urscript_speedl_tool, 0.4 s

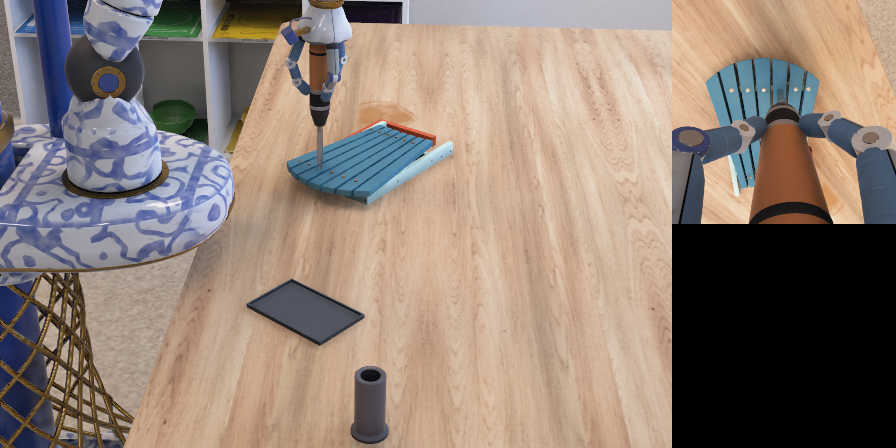R -26 717 1785, -6 100 0, -36 -2 93, 29, tips 0 -24 146, 22 10 146, -16 12 144. Base. Camera 903, 0 48 88, 100 0 0

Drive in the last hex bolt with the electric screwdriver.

speedl(in_tool([-0.002, 0.000, 0.009, 0.00, 0.00, 0.00]), a=5)
rq_move(231)
set_thumb([0.000, 0.000, 0.000])
set_index([0.000, 0.000, 0.000])
set_middle([0.000, 0.000, 0.000])
set_base([0.000, 0.000, 0.000])
